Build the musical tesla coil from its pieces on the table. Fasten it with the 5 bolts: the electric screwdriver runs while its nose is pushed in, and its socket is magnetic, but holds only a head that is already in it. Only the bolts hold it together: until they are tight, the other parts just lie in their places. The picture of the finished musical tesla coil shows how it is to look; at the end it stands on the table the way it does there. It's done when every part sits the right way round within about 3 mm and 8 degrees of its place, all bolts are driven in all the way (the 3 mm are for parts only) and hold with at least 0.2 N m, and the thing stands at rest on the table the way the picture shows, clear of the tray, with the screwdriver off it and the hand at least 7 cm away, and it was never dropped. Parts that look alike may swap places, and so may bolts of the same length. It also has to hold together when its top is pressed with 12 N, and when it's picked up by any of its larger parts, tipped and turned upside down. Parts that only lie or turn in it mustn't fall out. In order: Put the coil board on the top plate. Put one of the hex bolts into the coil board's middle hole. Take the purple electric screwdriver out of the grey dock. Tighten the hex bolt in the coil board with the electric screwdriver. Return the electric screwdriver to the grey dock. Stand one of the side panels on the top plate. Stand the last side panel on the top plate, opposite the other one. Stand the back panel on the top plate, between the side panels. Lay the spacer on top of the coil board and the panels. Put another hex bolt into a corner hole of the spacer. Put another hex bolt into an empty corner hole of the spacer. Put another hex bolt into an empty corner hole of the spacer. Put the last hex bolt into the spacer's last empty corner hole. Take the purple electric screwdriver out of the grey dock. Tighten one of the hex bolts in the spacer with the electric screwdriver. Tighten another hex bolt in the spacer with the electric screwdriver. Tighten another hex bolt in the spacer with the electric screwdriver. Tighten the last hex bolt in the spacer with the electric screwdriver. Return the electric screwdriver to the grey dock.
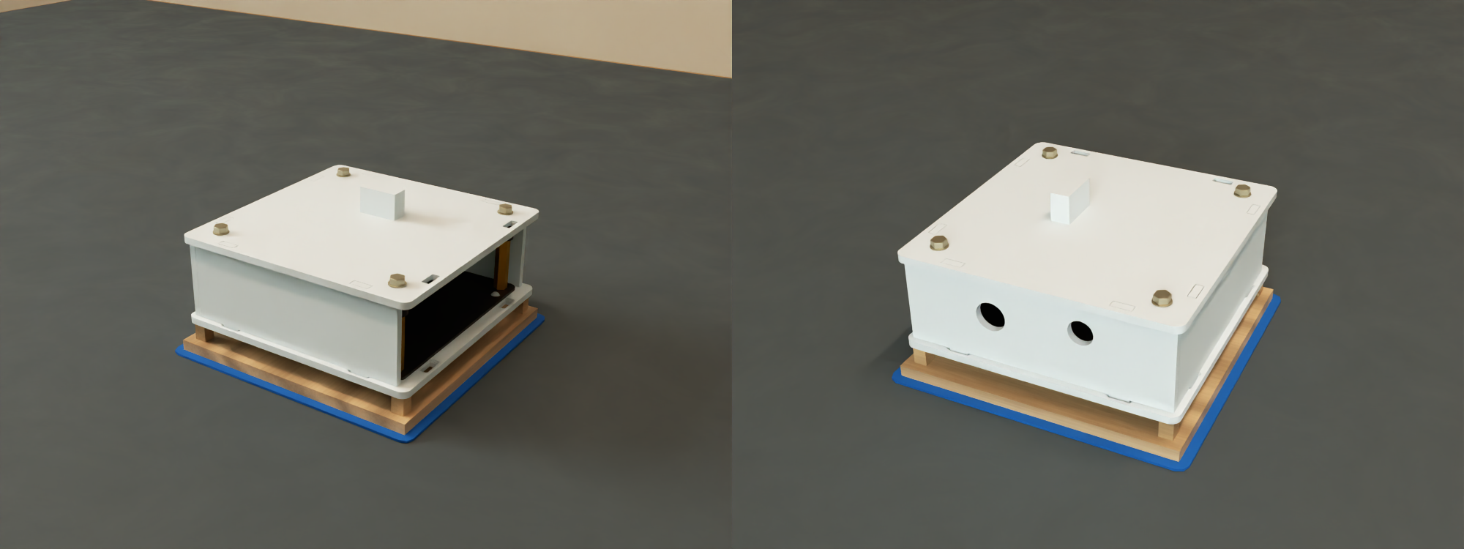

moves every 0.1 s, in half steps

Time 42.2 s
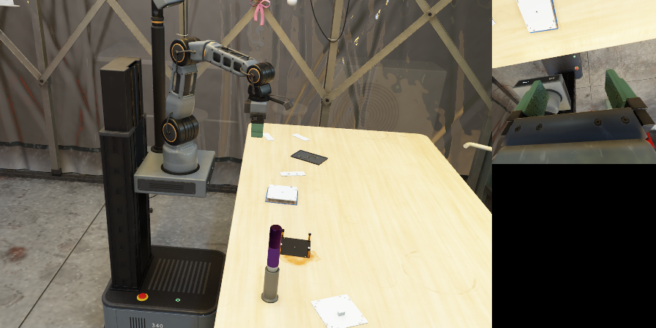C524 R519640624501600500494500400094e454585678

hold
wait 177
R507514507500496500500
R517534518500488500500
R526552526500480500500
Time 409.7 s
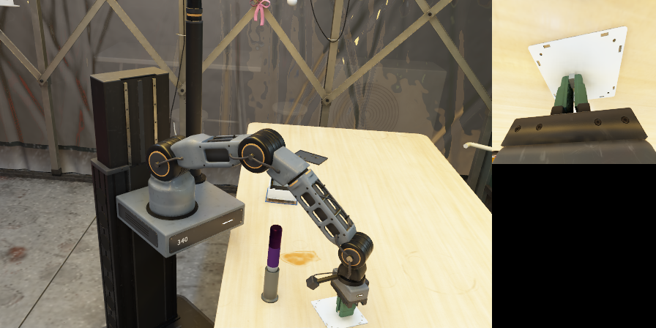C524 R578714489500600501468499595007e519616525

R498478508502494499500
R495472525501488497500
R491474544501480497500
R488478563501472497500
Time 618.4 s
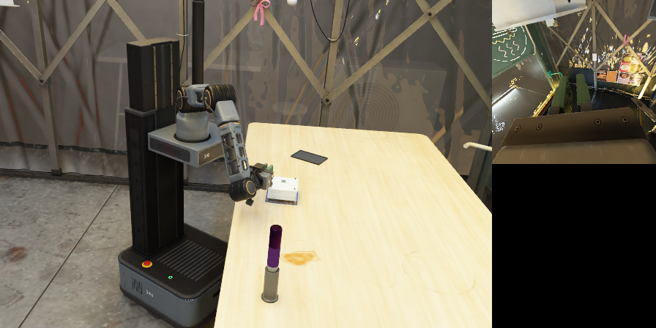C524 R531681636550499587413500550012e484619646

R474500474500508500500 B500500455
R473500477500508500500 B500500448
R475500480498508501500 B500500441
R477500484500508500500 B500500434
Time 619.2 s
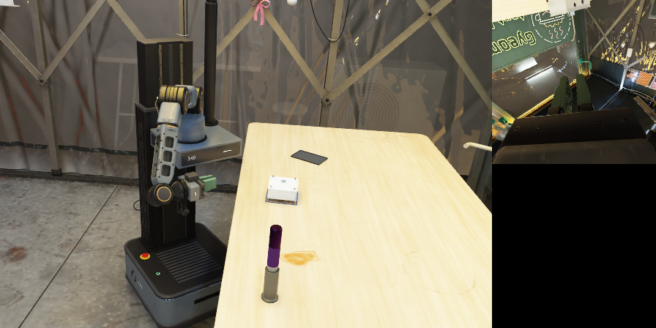C524 R480681605584499554446500584012e444619636

R488500496500504500500 B500500418
R492500498 B500500419
B500500420
R503500501 B500500423
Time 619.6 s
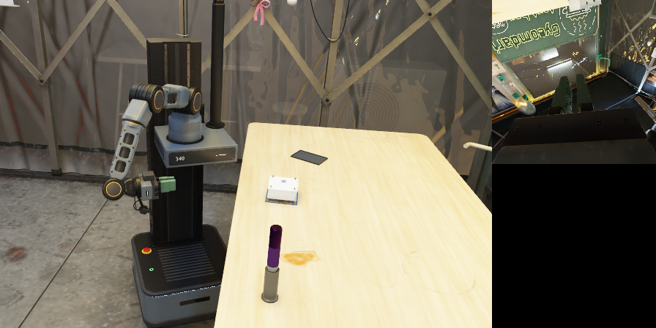C524 R448681600595499530470500595012e421619639

R507500500500498500500 B500500427
R513500498 B500500432
R518500498500496500500 B500500438
R521498498500494500500 B500500444
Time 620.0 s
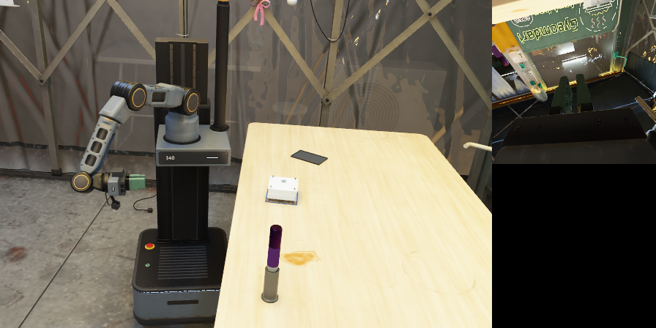C524 R425681601599499511489500599012e405619645

R523500499500494500500 B500500452
R528500496500494500500 B500500461
R532500494500494500500 B500500470
R534500494500492500500 B500500479
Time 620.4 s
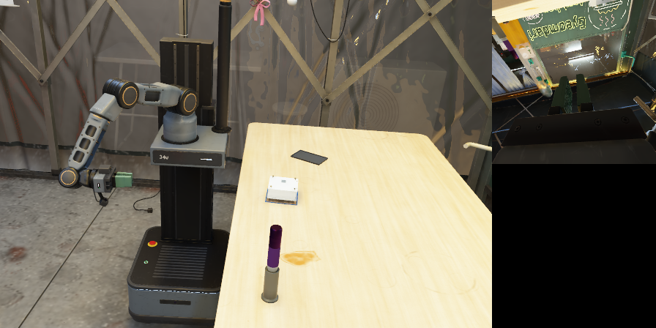C524 R415681602600499503497500600012e399619648

R534500494500492500500 B500500488
R534500494500492500500 B502500496
R532498494500492500500 B508500500
R523500495500494500500 B517500501
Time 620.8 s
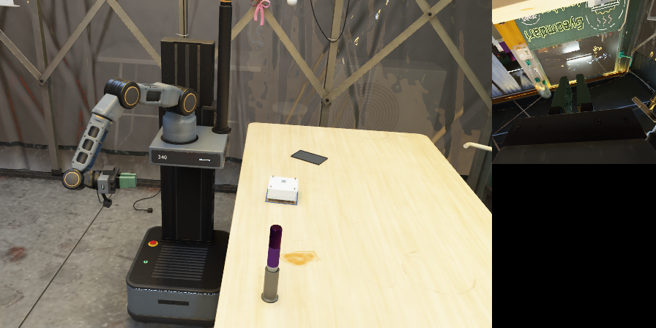C524 R420680600600499507493500600012e401619645

R513502494 B528500501
B537500501
R501500497 B545500501
B552500500
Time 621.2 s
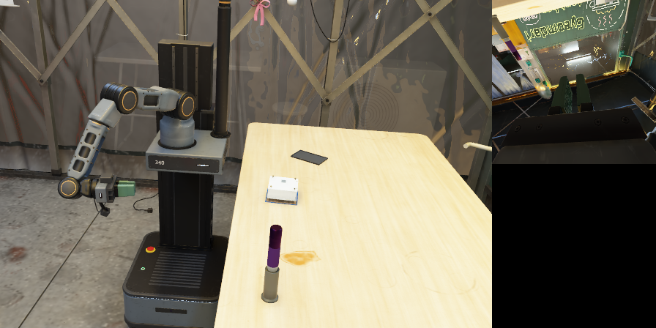C524 R421681585600499509491500600012e401619629

B558500500
B563500500
B566500500
B568500500
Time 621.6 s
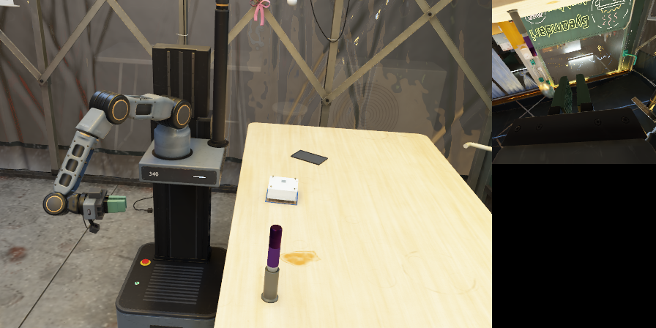C524 R420681558600499509491500600012e400618602

B568500500
B567500500
B564500500
B560500500
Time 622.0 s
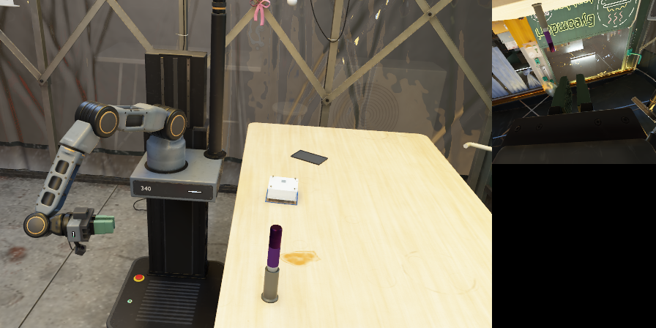C524 R418681528600499509491500600012e399618573

B555500500
B548500500
B540500500
B531500500
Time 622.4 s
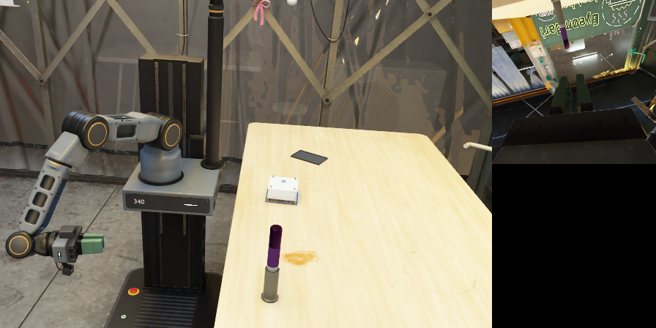C524 R417681507600499509491500600012e398618551

B522500500
B513500500
B504500502
R506498501500498500500 B500500509
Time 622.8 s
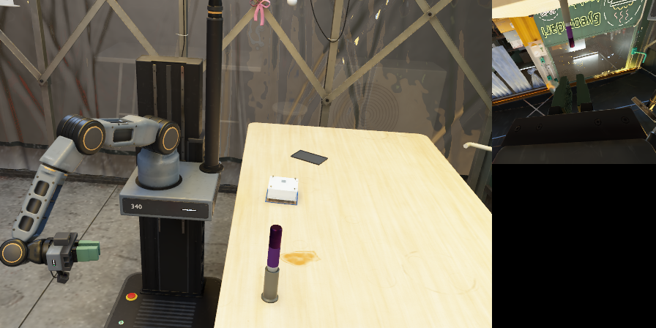C524 R417681500600499509491500600012e398618545

R517500501500496500500 B499500520
R533502495500492500500 B499500533
R543500496500490500500 B500500544
R544498498500490500500 B500500553
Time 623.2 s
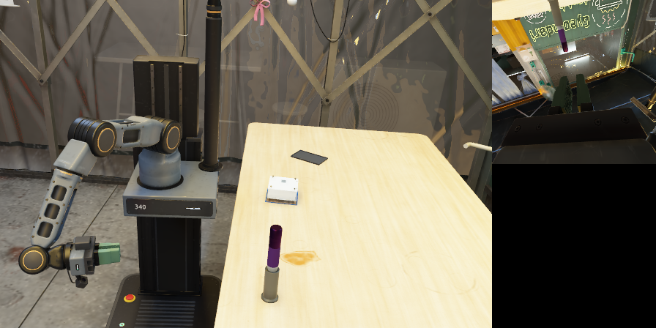C524 R434681499597499523477500597012e409618540

R539500498500492500500 B500500561
R533500502500492500500 B500500567
R528500503500494500500 B500500572
R524500504500494500500 B500500576
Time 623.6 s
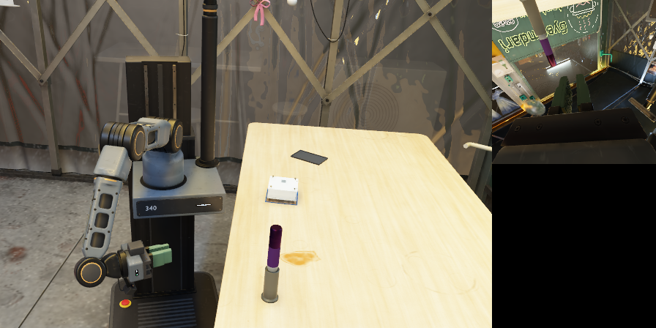C524 R467681502588499547453500588012e431618535

R519498507 B500500578
R513500506500498500500 B500500579
B500500577
R499500498 B500500573
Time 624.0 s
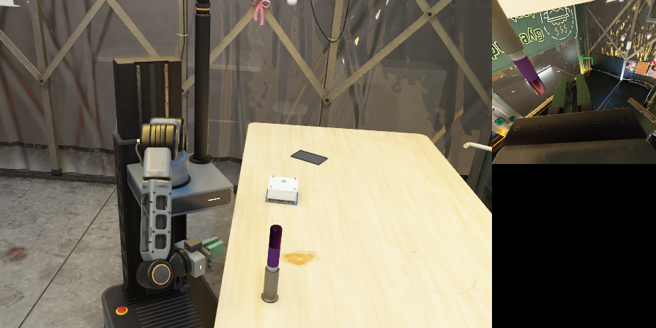C524 R497681514573499568432500573012e454618536

R492500496 B500500568
R486500493500504500500 B500500562
R481500489500506500500 B500500554
R477500484500506500500 B500500545
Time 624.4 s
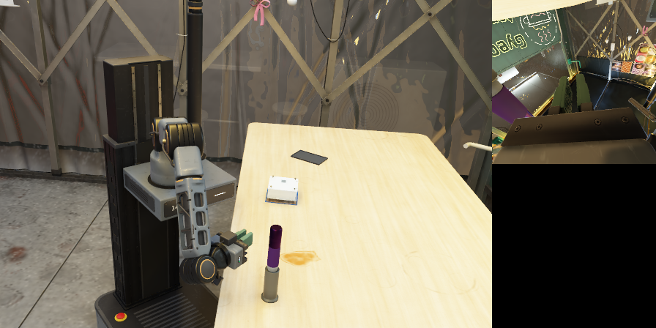C524 R515681526561499579421500561012e468618540

R475500480500506500500 B500500534
R470500476500508500500 B500500523
R466500474500510500500 B500500511
R465500473500510500500
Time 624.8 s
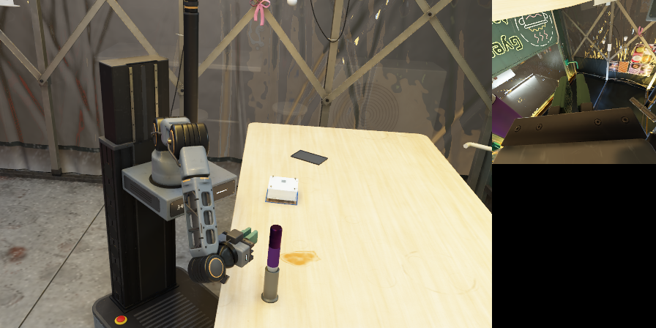C524 R516681527560499580420500560012e470618541

R470500476500508500500
R481500486500506500500
R491500494
hold
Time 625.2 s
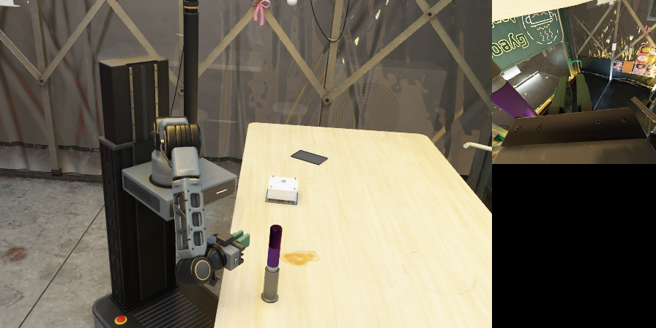C524 R511681523563499577423500563012e466619540

hold
hold
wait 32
R500498500500500500509
R503482498494500502500
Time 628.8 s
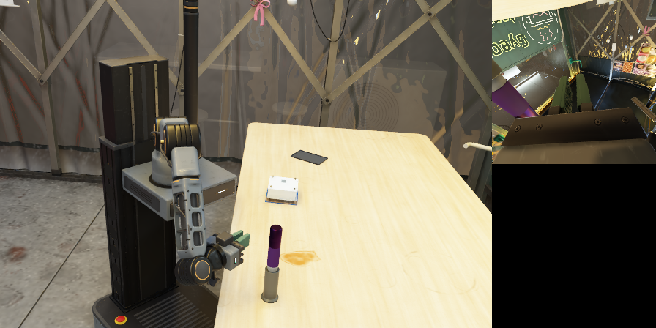C524 R511680523563500577423500563013e466618540

R508462495488498503521
R513446494482498505500
R513438494478498507520
R512432492477496508500
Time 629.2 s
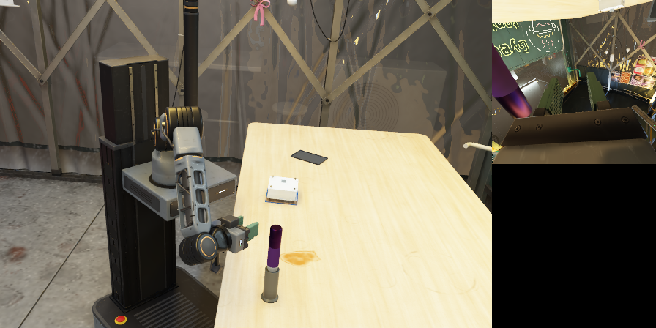C524 R514668521562514577421505562046e466608544

R513430491475494509514
R515436490471494510500
R517446489467494512505
R517462486462492515500
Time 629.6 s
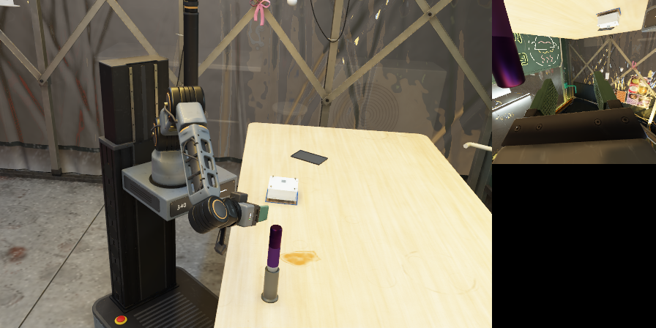C524 R517655519556537574418512556060e467596551

R519480485455490520500
R517496486450490523500
R515504483448488527500
R513508480448488530500
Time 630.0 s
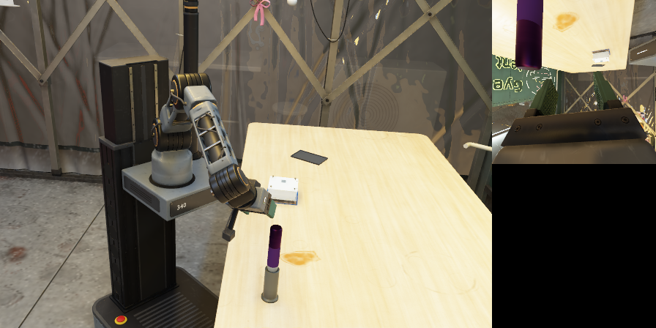C524 R521654516539571558411514543060e470589558

R511508476450488533500
R506506477451490535500
R506506477452492536500
R512506475454488532500
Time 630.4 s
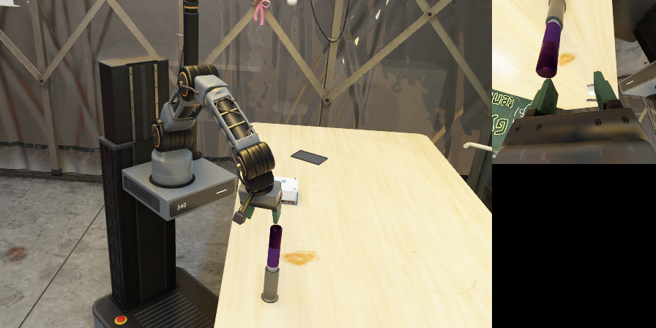C524 R522656511514595529406504533060e475584565

R517504472456480524500
R523504473462476515500
R526504478471474510500
R526506481479476504500
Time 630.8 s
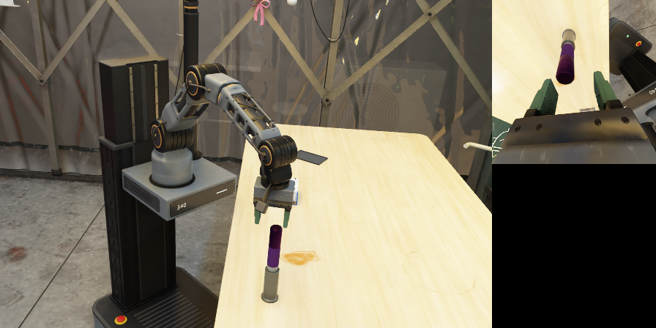C524 R528657505500600505401499515060e480584569

R522504483486478500500
R514502488492486498500
hold
hold
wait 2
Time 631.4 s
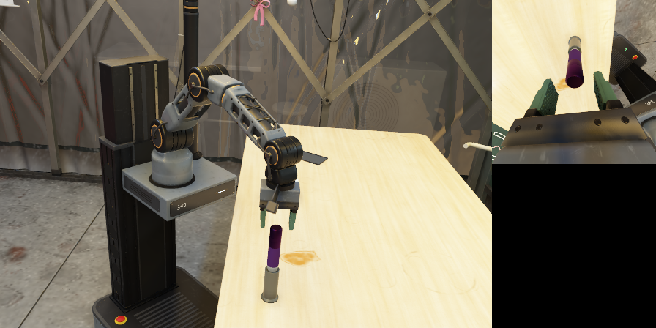C524 R530657503501600500400501507060e481585569

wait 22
R500500500500500500503
R498508501
R499520503500500500497
R499530503
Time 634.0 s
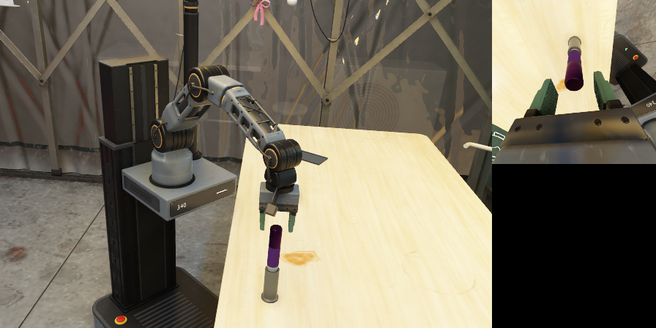C524 R530660503501600500400501507063e481585568

R498538501500500500494
R498542501
R500542500500500500489
R501536502
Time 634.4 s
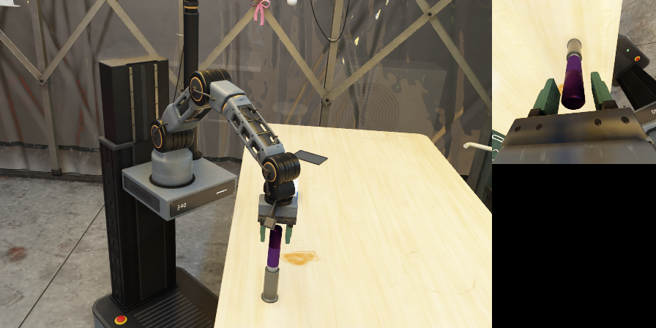C524 R530669504501600500400501507052e483587567

R500530500
R500520500
R500510500
R500504500
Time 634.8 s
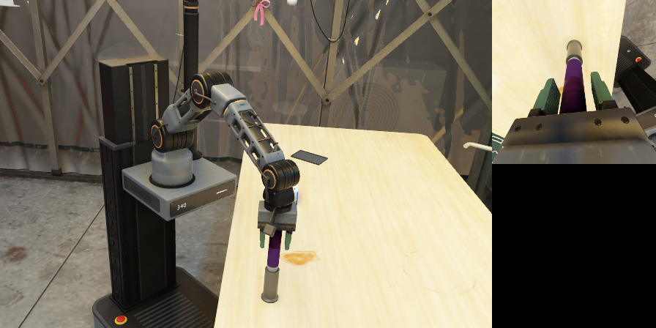C524 R530673504501600500400501507052e483589566

hold
R500500500500500500460
R500500500500500500460
R500500500500500500460
R500500500500500500460
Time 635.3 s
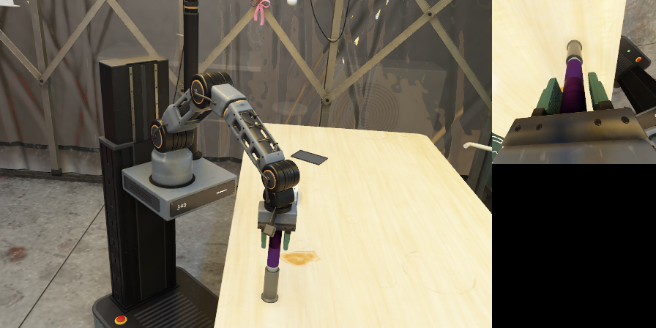C524 R530673504501600500400501507041e483589566

R500500500500500500460
hold
R500500500
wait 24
R500490500
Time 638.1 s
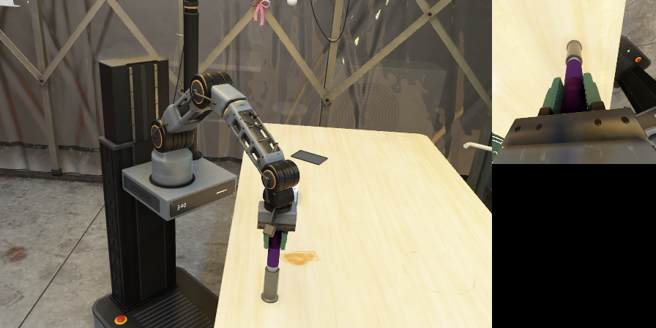C524 R530673504500600500400500507032e483589566

R500468500
R500442500
R500424500
R500420500
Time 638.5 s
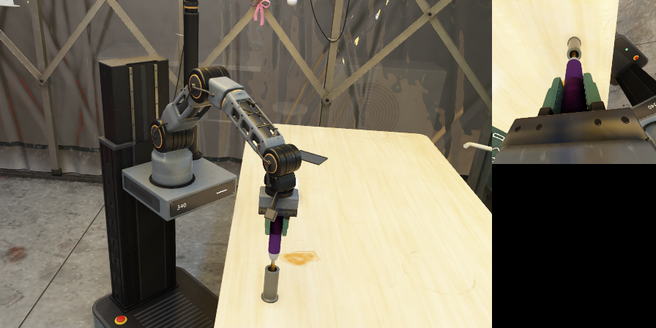C524 R530660504501600500400501507032e482586568

R499424503500498500500
R500434512500496500500
R503448527500490500500
R504462546500484500500
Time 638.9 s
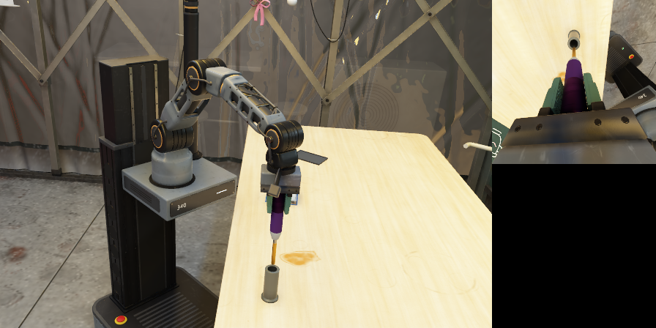C524 R530648508501600500400501501032e479581572

R503478567500480500500
R503490582502474499500
R505498592502470499500
R504504598500468500500
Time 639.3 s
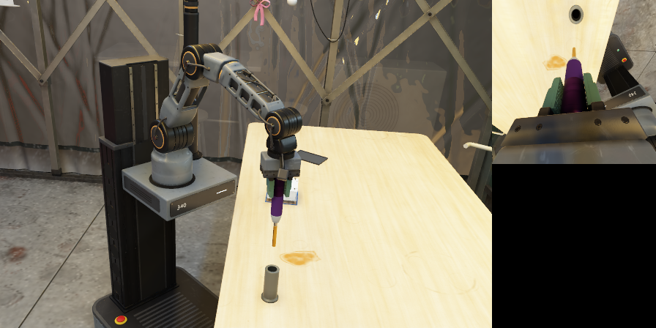C524 R531646526501600500402501481032e475573583

R504506600500466500500
R502506602501466502500
R501504600501468502500
R504506600502468499500
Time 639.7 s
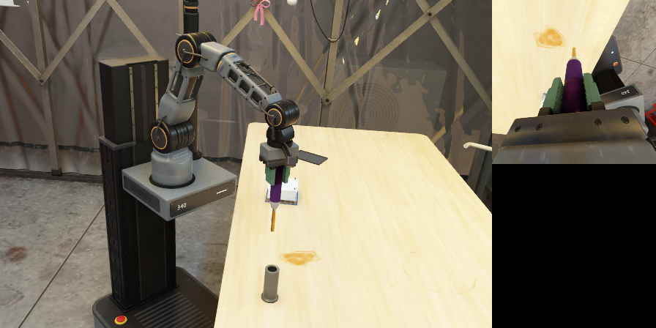C524 R532648548501600500410501457032e470568595

R508508603502466499500
R508508603500468500500
R505506602500468500500
R504504600501466502500
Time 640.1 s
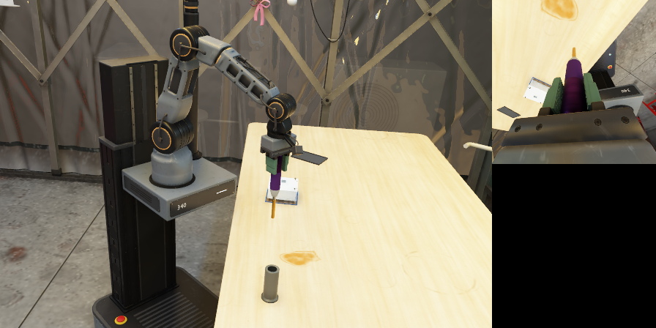C524 R533650571501600500423501436032e465565604

R502504602503466501500
R503504603502468499500
R505502602500468500500
R505502602500466500500
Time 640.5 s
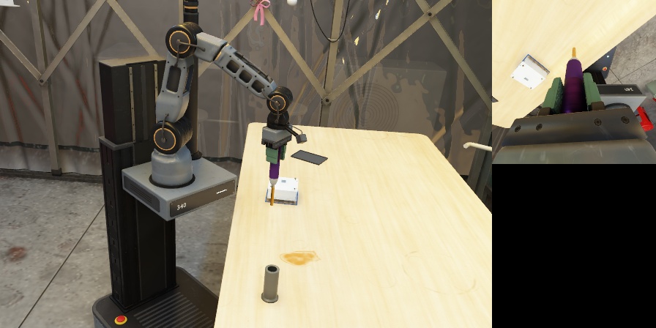C524 R534651593501600500442500418032e460563610

R506502604503466501500
R505502602503468501500
R507502598500468500500
R510504599500468500500
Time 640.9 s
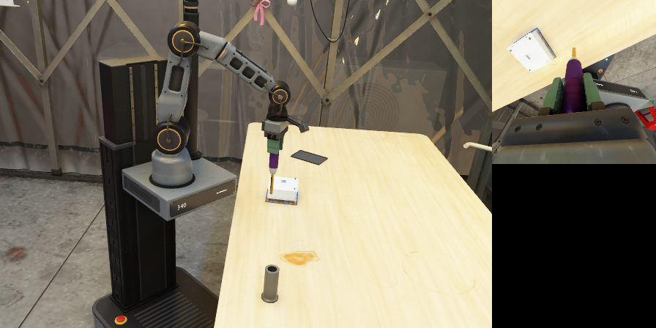C524 R535652615500600500464500407032e459563613

R508504600502468499500
R507504598502468499500
R505504588500472500500
R505504573500476500500
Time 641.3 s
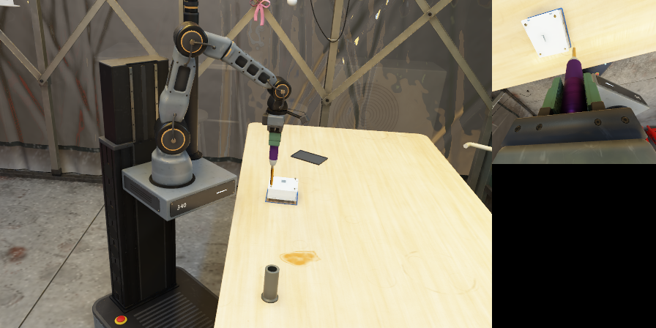C524 R536654636501600500486500401032e463564616

R503502555503482501500
R501500535503488501500
R503500515
hold
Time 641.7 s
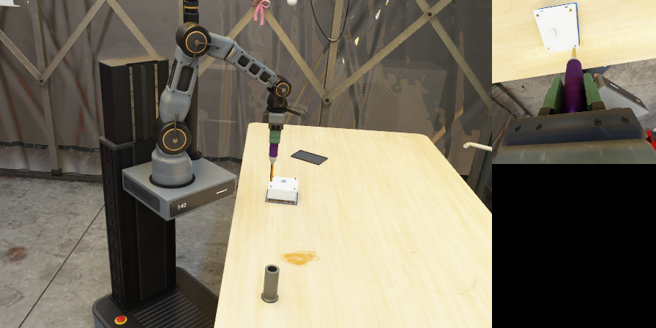C524 R536654642500600501494501400032e465564618

R500498500
hold
hold
hold
hold
hold
hold
hold
R500498500
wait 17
R501504497
R501508497498500501500
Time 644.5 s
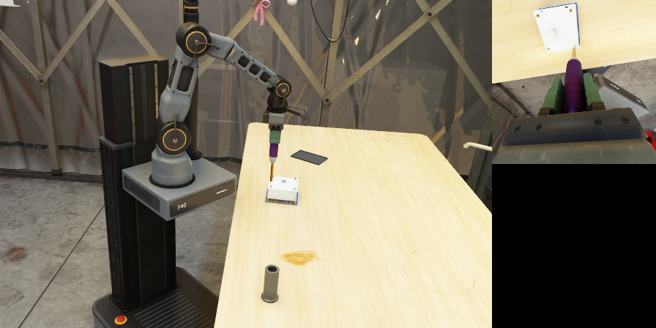C524 R536655642500600501493501400032e465565619

R501508497
R502506499
hold
hold
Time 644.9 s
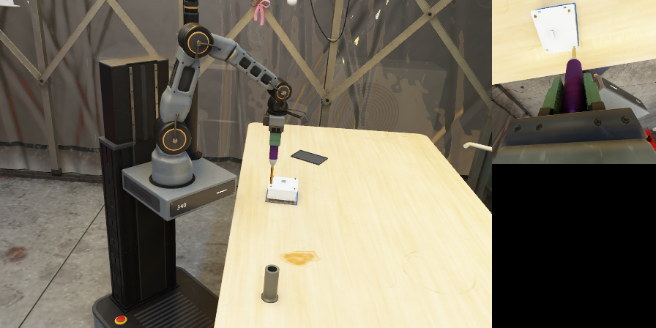C524 R537657641500600500493500400032e467565619

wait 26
R499500498
R501504497
R502504499
R502504499
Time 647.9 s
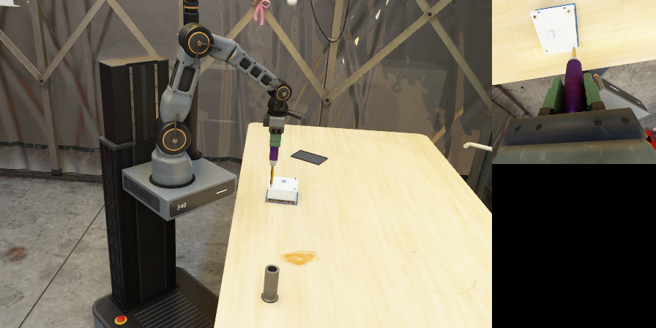C524 R537658641500600501493501400032e467565619

R500504500
R498502501
R498502501
hold
